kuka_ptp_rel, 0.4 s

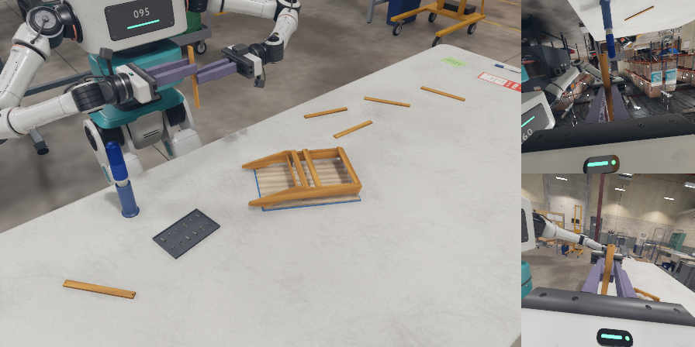R joints 42 49 -40 115 -45 45 -61, 409 -10 342, 1 100 0, 100 -1 0, 29. L joints 65 59 -75 113 -14 38 -91, 410 15 306, 0 -100 -2, 100 0 0, 16. Torso joints 328. Base. Camera 1312 -491 809, -61 48 -63, 62 78 0

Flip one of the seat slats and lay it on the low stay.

R: PTP_REL {A1 -2.44, A2 2.36, A3 3.11, A4 -0.80, A5 3.04, A6 3.04, A7 -2.50}
L: PTP_REL {A1 -0.03, A2 0.01, A3 0.02, A4 -0.04, A5 0.03, A6 0.05, A7 -0.03}
L: GRIP(13.3)
